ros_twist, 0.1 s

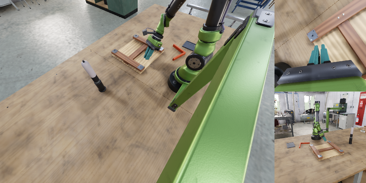R 280 6 77, 14 46 -88, 91 -41 -8, 10. Camera 19 449 527, 29 -37 -88, -79 -61 0

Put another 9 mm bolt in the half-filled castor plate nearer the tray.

twist: {linear: {x: 0.046, y: -0.223, z: 0.045}, angular: {x: -0.12, y: 0.42, z: -1.24}}
gripper: {position: 0.010}
